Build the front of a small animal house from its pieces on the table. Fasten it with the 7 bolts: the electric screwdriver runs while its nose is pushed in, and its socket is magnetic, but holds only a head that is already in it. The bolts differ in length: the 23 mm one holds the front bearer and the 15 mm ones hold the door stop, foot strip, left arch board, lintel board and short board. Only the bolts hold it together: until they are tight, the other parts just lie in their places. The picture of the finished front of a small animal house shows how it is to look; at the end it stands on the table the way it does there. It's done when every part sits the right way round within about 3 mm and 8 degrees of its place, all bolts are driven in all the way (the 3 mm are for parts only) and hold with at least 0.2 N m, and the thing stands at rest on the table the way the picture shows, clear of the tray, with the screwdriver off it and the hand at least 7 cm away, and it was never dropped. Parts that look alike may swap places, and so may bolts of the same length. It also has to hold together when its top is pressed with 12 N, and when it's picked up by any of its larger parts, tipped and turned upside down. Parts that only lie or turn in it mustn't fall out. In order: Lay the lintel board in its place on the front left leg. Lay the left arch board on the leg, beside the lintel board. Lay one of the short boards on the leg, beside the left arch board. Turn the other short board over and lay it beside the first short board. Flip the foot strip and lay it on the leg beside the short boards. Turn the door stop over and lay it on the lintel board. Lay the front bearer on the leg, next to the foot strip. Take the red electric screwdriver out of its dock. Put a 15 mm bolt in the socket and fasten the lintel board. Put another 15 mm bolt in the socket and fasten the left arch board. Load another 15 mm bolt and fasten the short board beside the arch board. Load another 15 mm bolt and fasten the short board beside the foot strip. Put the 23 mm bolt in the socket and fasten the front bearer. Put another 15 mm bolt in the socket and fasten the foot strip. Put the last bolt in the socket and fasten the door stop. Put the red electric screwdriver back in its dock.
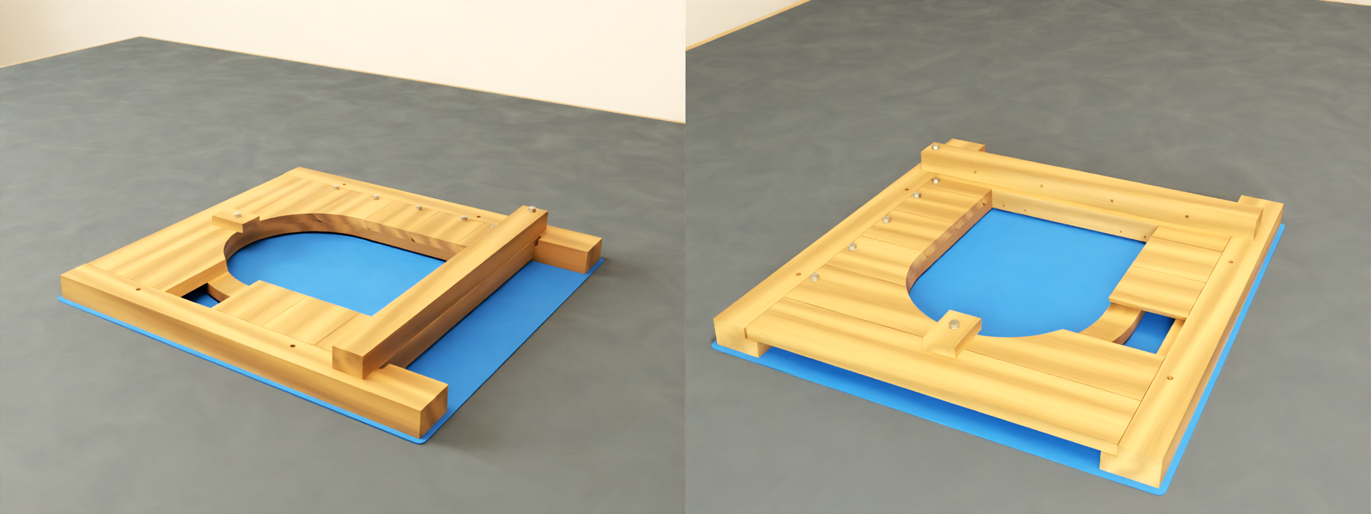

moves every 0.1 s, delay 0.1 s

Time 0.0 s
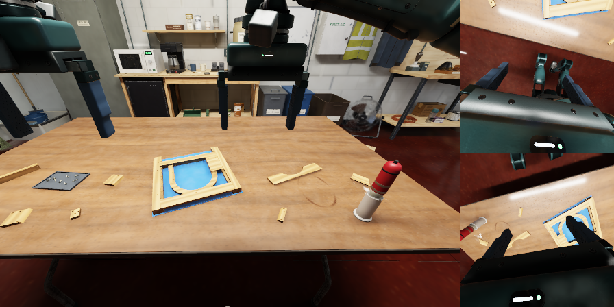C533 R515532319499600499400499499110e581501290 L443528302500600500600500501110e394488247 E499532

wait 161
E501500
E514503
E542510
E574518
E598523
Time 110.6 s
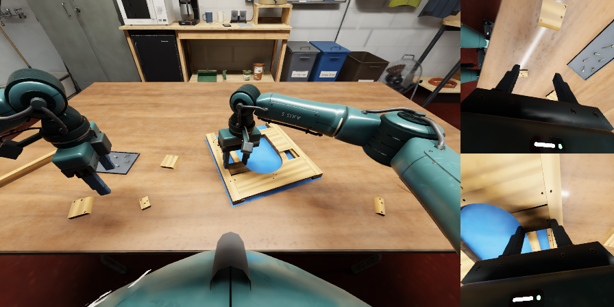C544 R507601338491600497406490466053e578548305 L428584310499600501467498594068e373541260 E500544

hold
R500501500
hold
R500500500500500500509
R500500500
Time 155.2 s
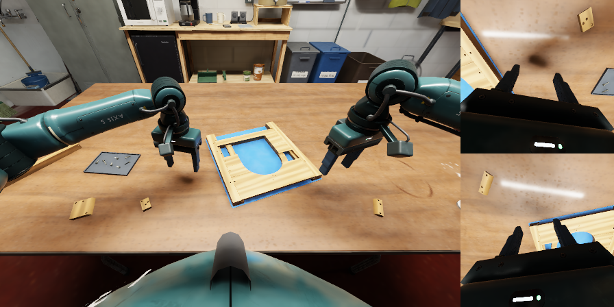C544 R570583318499600500406499466062e627539269 L466595328496600498403496524069e404548296 E500544

L457500483499519499500
L456499483499519499500
L456499483499519499500
L457499484499519499504
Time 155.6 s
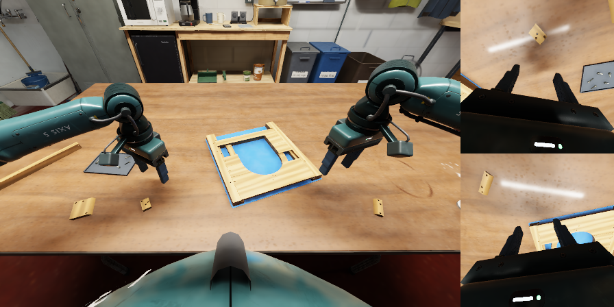C544 R570583318499600500406499466062e627539269 L447595321497600499414498551069e388547282 E500544

L456499484500519499500
L455500482500520500500
L456501481500520500500
L456501482500519499500
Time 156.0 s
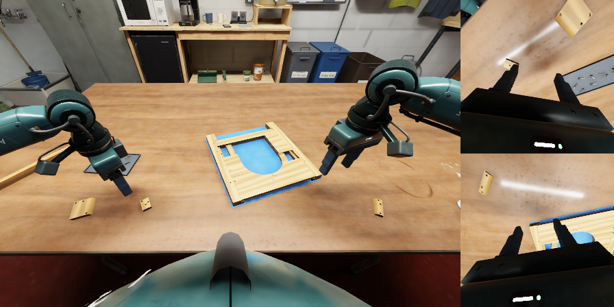C544 R570583318499600500406499466062e627539269 L428595313498600500433498574073e376545264 E500544

L455500482500519499500
L457501482500518500500
L465505485500516500500
L474509488499513500500
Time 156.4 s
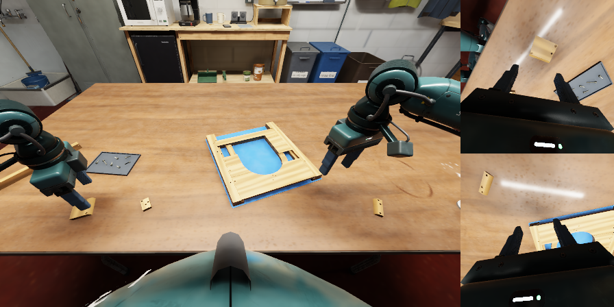C544 R570582318499600500406499466062e627539269 L409595306499600501456499590073e369541245 E500544

L483512493499508500500
L490512497500504500500
L496509499
L499506500
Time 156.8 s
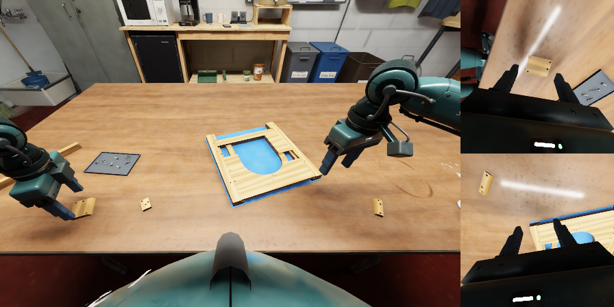C544 R570583318499600500406499466062e627539269 L402600303500600500466500594073e368539237 E500544

hold
hold
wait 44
L500501500
L500504500
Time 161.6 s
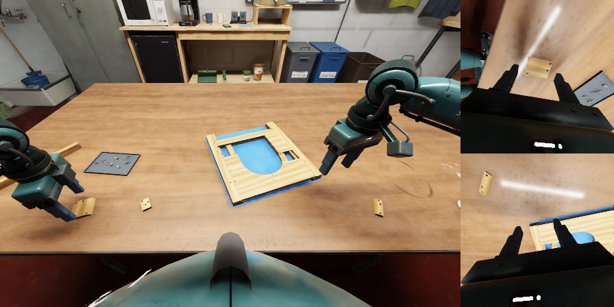C544 R570583318499600500406499466062e627539269 L402601303499600500466500594073e368539237 E500544

L500507501
L500510501
L500511501
L500510501
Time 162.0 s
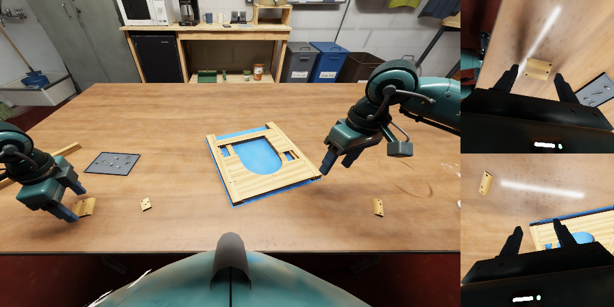C544 R570583318499600500406499466062e627539269 L402604303499600500466500594073e368540237 E500544

L500507500
L501505500
hold
L500501500
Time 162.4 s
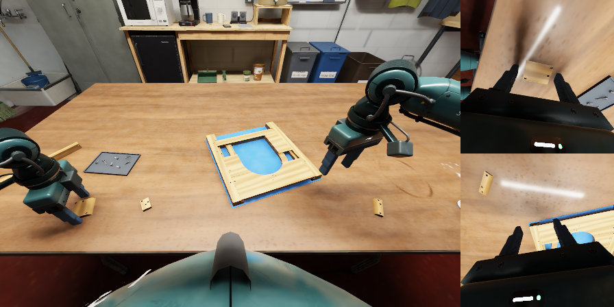C544 R570583318499600500406499466062e627539269 L402607303499600500466500594073e368540238 E500544

L500500500500500500497
hold
L500500500500500500497
L500500500500500500497
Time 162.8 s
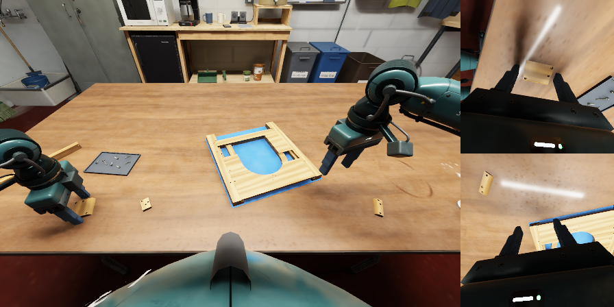C544 R570583318499600500406499466062e627539269 L403607303499600500466500594070e368540238 E500544

L500500500500500500497
L500500500500500500497
L500500500500500500497
L500500500500500500497
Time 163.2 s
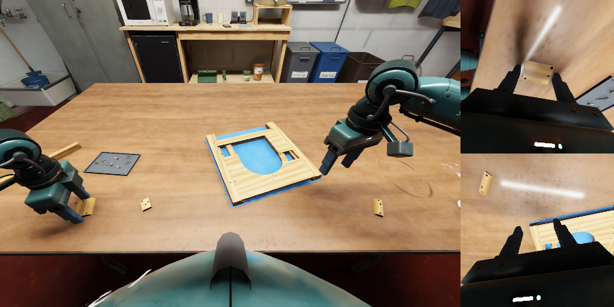C544 R570583318499600500406499466062e627539269 L402607303499600500466500594064e368540238 E500544

L500500500500500500497
L500500500500500500497
L500500500500500500497
L500500500500500500497
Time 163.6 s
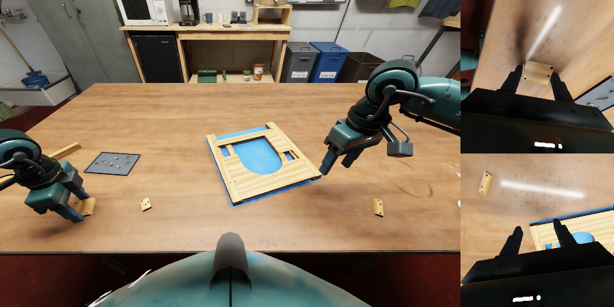C544 R570583318499600500406499466062e627539269 L402607303499600500466500594058e368540238 E500544

L500500500500500500497
L500500500500500500497
L500500500500500500497
L500500500500500500497
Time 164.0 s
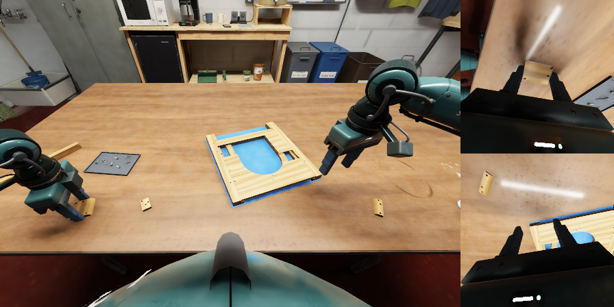C544 R570583318499600500406499466062e627539269 L402607303499600500466500594052e368540238 E500544

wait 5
Le500505498
hold
hold
hold
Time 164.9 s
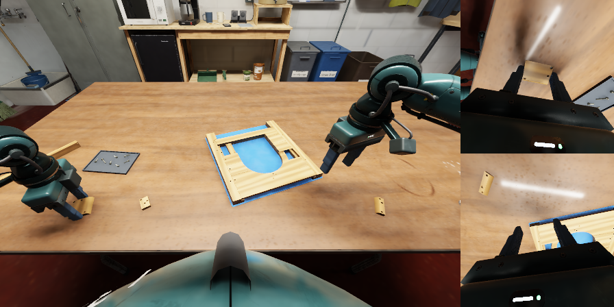C544 R570581318499600500406499466062e627539270 L402606303499600500466500594052e368540238 E500544

hold
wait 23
R499499500500500501500 L500498500
R496498502499501503500 L500495500
R493495503498504506500 L500490501
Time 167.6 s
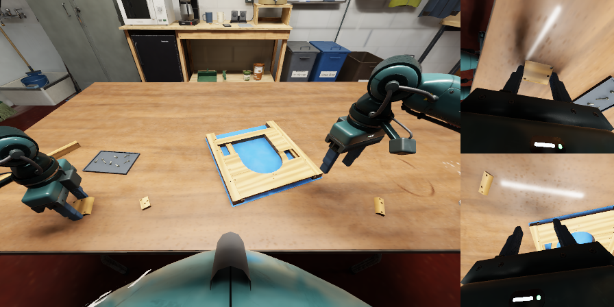C544 R569581318499600500406499466062e627539270 L402606303499600500466500594052e368540238 E500544

R488491505497506511500 L501482501501500499500
R483487507496508515500 L506476502501502497500
R478485509494510519500 L514474505501504494500
R475484510493511520503 L523475509502507490500
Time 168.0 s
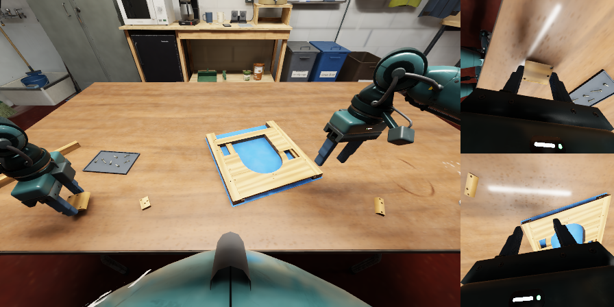C544 R564577320483598496405483474062e626539271 L404598304501600501467499594052e368539237 E500544

R474483511492511520500 L533476512504509486500
R475482511491511521506 L539478513506511484500
R476481510490511521500 L543479515507512482500
R476481510489510520500 L545479516508512481500
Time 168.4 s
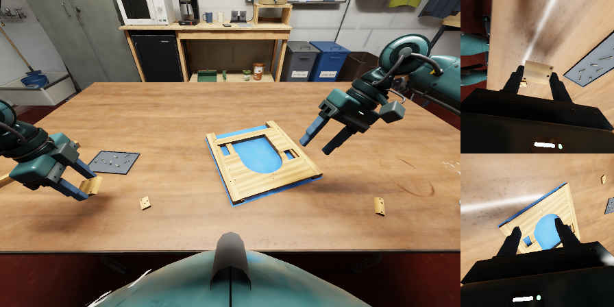C544 R553569325453588490412452494069e624541273 L417588308520598505479499598052e368540241 E500544

R475480511489509520500 L545480517509512481500
R475480511488508520500 L545480517509511482500
R475479511487508520500e493506509 L545479515510511482500
R476479511486507519504 L545477514511511482500e504502514
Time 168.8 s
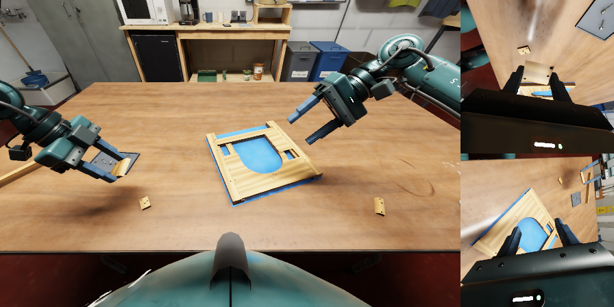C544 R543561329427567484431429516069e622544277 L437579316548587511496490599052e370541248 E500544

R477478511486506519500e491509510 L545477513512510482500
R478478511486506520500 L545478513513509482500e505504516
R478480512485505519500 L544479514513508483500
R478478511485504519500 L543475516515507483500
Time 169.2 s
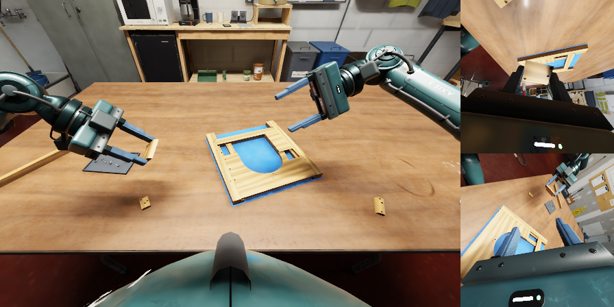C544 R533551334410539481457419539073e618547281 L457569321571569515506473596052e372544255 E500544

R478482510485503518500 L543477516515507482500
R479482509487502516500 L542476516515506482500
R480486506490501513500 L542476515515505483500
R481490503493501509500 L543476514516505483500
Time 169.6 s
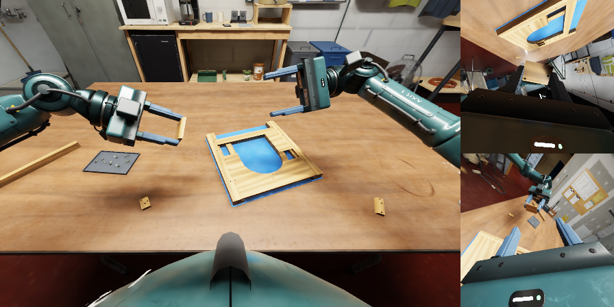C544 R523543339403509480480421558073e612553285 L476559328588544519506451587052e376549265 E500544

R481495499 L542476514516504483500
R481498497499500502500 L539476513515502484500
R483500497 L535478511514501486500
R487501498 L528483509512501488500
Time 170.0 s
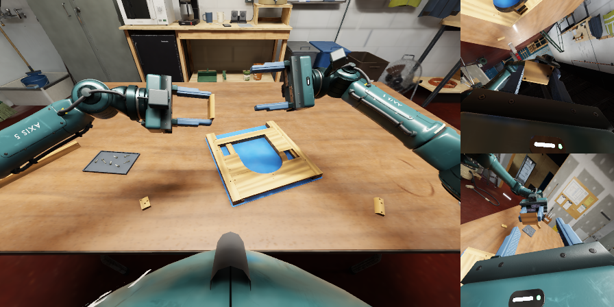C544 R515540339402499480488423563073e608556288 L494548334597516520496431573052e386558276 E500544

R491501498 L519489507508500492500e515513511
R494501499 L511493504504500495500
L505497501502500498500
hold
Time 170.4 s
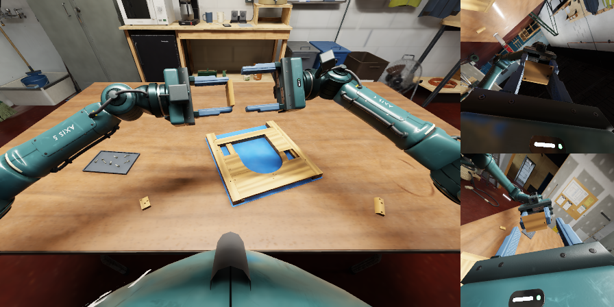C544 R510540339402499480488424563073e606557289 L504542337598501520488423563052e393564282 E500544

hold
hold
L500500500
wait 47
R500500500500500500497
R498500499
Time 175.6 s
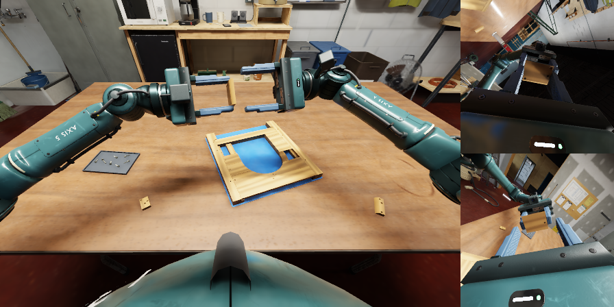C544 R510540339402499480488424563073e606557289 L504542338598500521487423563052e393564282 E500544

R495501498500500500497
R491502496
R489502495501500500497
R489501496
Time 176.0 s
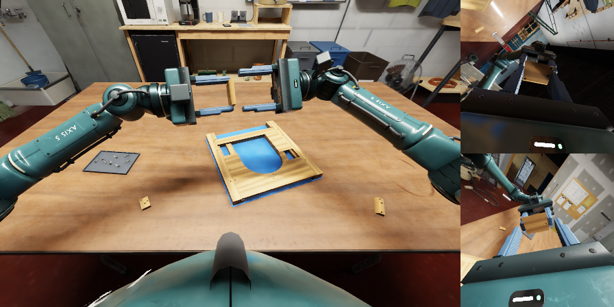C544 R508540338402499480488424563067e606557290 L504542338598500521487423563052e393564282 E500544

R490501497500499500497
R493501498
R496500499
hold
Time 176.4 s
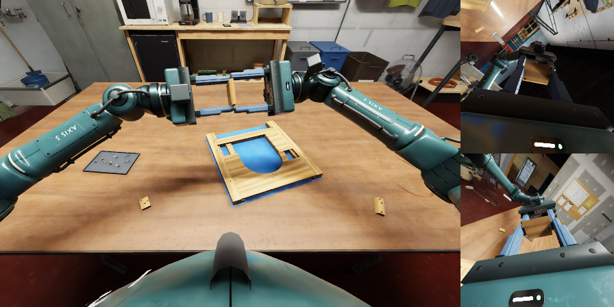C544 R504541336402499479487423563061e604558291 L504542338598500521487423563052e393564282 E500544

R499500500500500500497
hold
R499500500500500500497
hold
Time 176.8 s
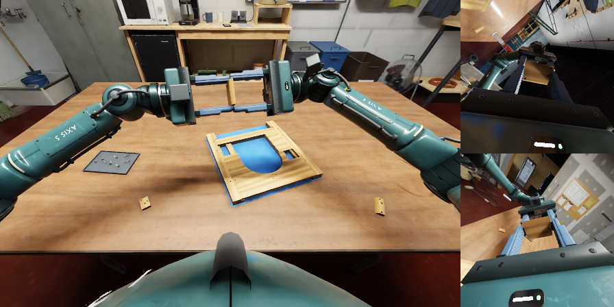C544 R504541336402499479487423563058e604558291 L504542338598500521487423563052e393564282 E500544

R500500499500500500497
hold
R500500500500500500497
R499500500
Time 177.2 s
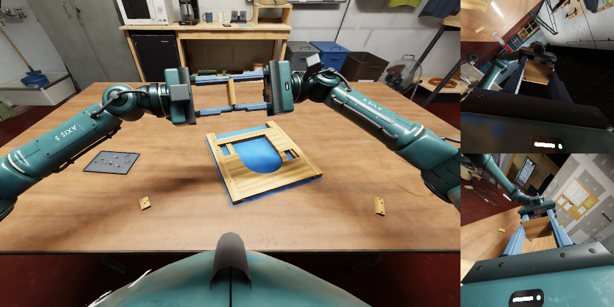C544 R504541336402499479487423563052e604558291 L504542337598500520487423563052e393564282 E500544

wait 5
Re482535499
hold
hold
hold
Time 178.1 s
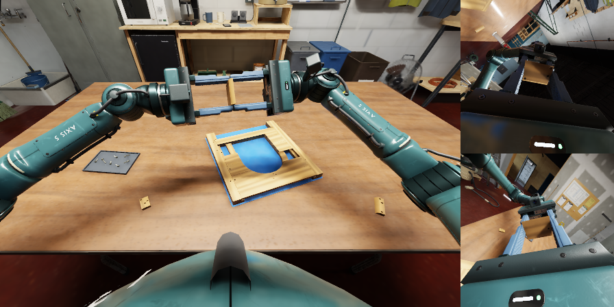C544 R504541336402499479487423563052e600566290 L504542337598500520487423563052e393564282 E500544

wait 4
R499500499500500500497
hold
hold
L501500501500500500514
hold
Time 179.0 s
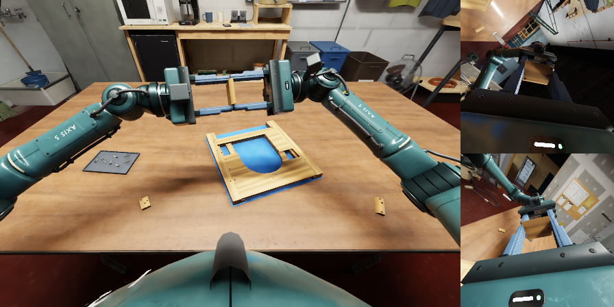C544 R504541336402499480487423563052e600566290 L504542337598500520487423563052e393564282 E500544

hold
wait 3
L500500500
R499500500 L498500500
R501500500 L493500499
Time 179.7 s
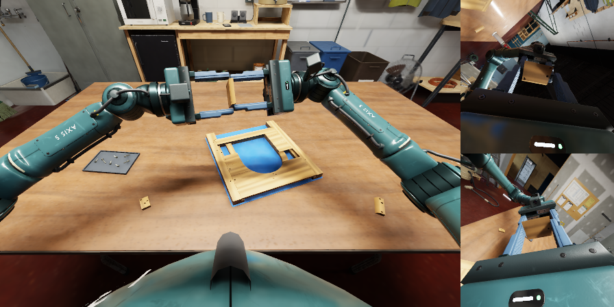C544 R504541336402499480488423563052e600567290 L504542338598500520487423563066e393564282 E500544

R504500501 L486500497
R506502503502500498500 L479501496500500501500
R507507505505500495500 L474503494500500503500
R506513506508499490500 L470507493500500506500
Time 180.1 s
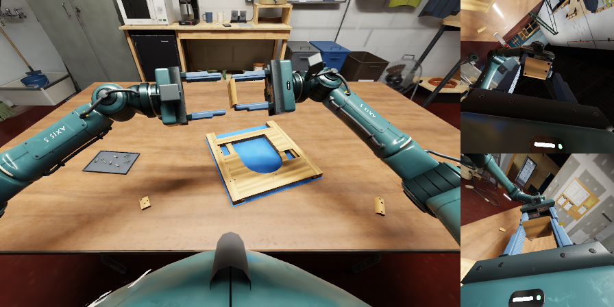C544 R505541336402501479486423562052e600566290 L498542337598501520488423563066e390565278 E500544

R503519507512499485500 L470512493499500511500
R499524508515498481500 L472517492498501517500
R496528509517496479500 L474519491498501521500
R495529509518495478500 L474520491498501523500
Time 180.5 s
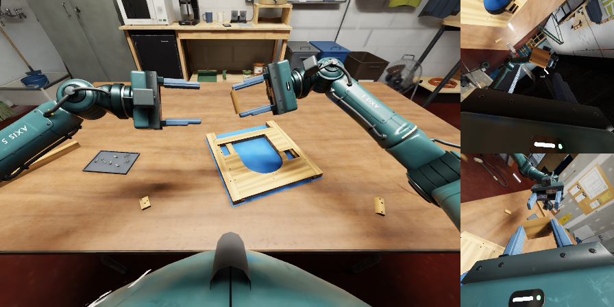C544 R506549339405524480469418548052e600560293 L485547333596517520500423564066e382559271 E500544

R495528509518494477500 L474522492498501523500e491477492
R495528510517493476500 L473522492498501524500
R495529510516492476500 L472523491498502524500
R495529510515491476500 L472522491498502523500
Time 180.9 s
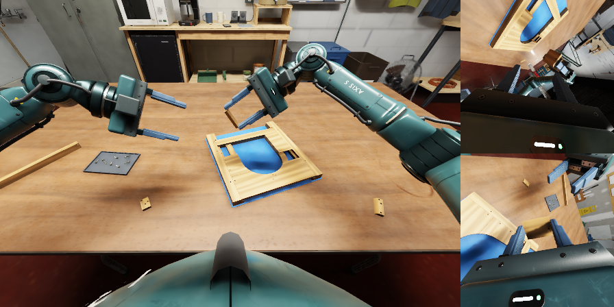C544 R504562343422560483438425522052e594552299 L473557330585550518527430566066e377550267 E500544

R495528511514490476500 L472520492497502523500
R496527512513489476500 L471519491497502524500
R497526513512488476500 L471520491497503524500
R498526512511487475500 L471520490497503524500
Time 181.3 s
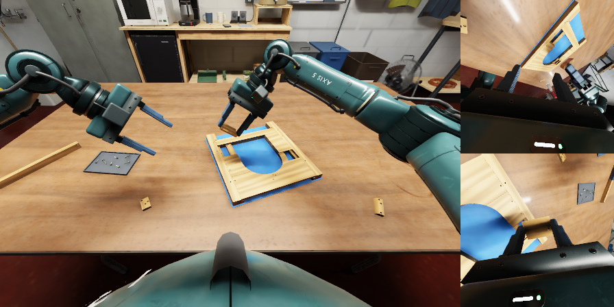C544 R502575348451586488413450496052e582544304 L460567326563577513552446567066e377546266 E500544

R498525510510487475500 L471520490496503523500
R499524509508489478500 L471519491496503523500
R500524507506491483500 L472519491496503523500
R501523505504493488500 L474518491496503522500
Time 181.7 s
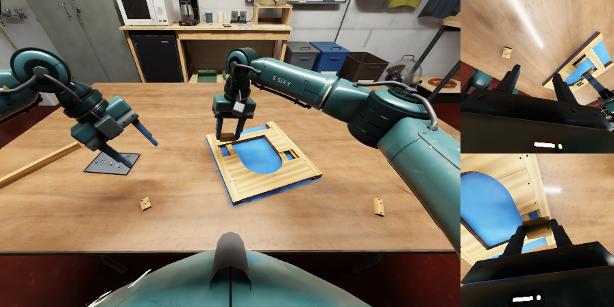C544 R501586353486599496405486474052e566539307 L447575322533594507569471566066e378544268 E500544

R500521503502496493500 L477514493497502519500
R499517501501498496500 L482510495498502515500
R499511500 L488507497498501510500
R499506499 L493504498498501505500
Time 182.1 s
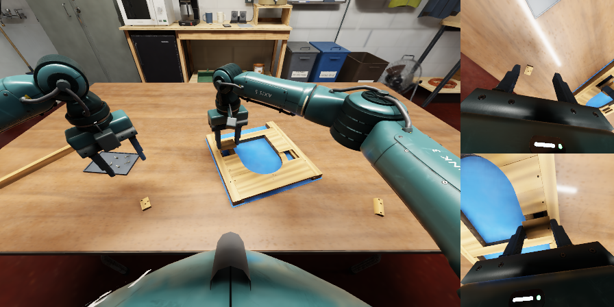C544 R501595354500600499406499467052e560541308 L437582318505600502576495564066e379544271 E500544

L497502499499500502500
hold
hold
hold
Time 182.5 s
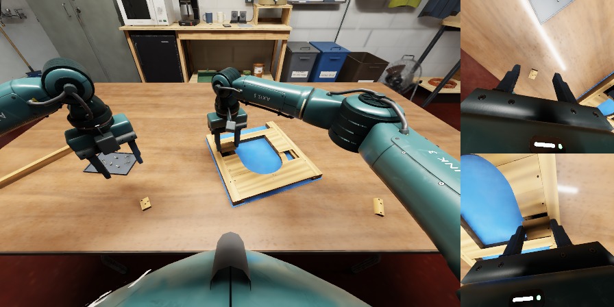C544 R501597354500600499406500466052e560541308 L435583318500600500577500564066e379544271 E500544

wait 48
R501501501500500501500
R502504502498501502500
R502507502497501503500
R501508502497501503500
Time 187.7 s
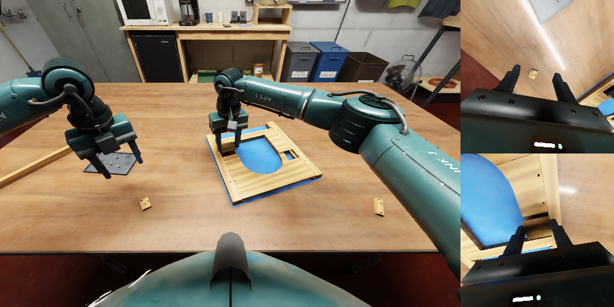C544 R501598355498600498406497467052e560542308 L435583318500600500577500564066e379544271 E500544

R501508501
R500508500
R500506500
R499503500
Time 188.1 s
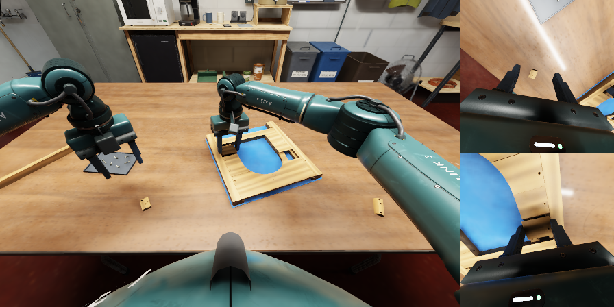C544 R501601355496600496405494468052e560544308 L435583318500600500577500564066e379544271 E500544

R498501499
R499501498
hold
R501501498
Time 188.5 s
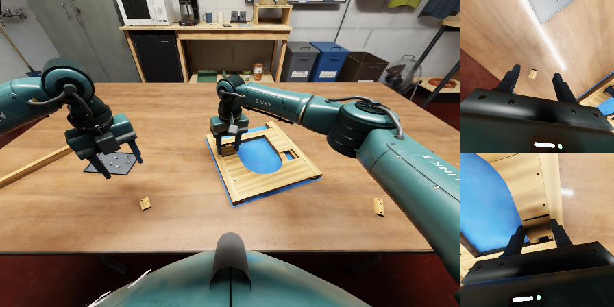C544 R501602355496600496405495468052e560545307 L435583318500600500577500564066e379544271 E500544

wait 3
R500501500
hold
hold
R500501500500500500509
hold
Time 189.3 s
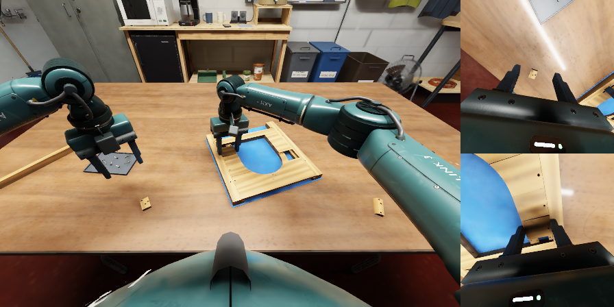C544 R501602354496600496405495468052e561545308 L435583318500600500577500564066e379544271 E500544

hold
hold
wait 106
R500500500
R500497500
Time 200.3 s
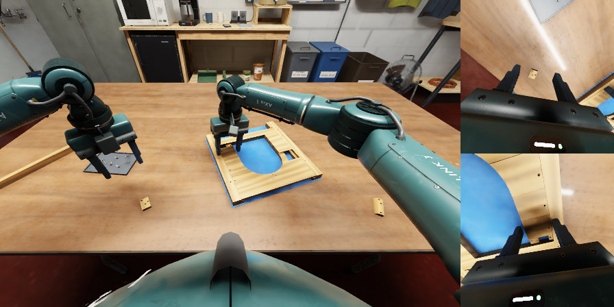C544 R501602354496600496405494468061e561545307 L435583318500600500577500564066e379544271 E500544

R500493500
R503487499500502500500
R508484497500505500500
R516484493500510500500
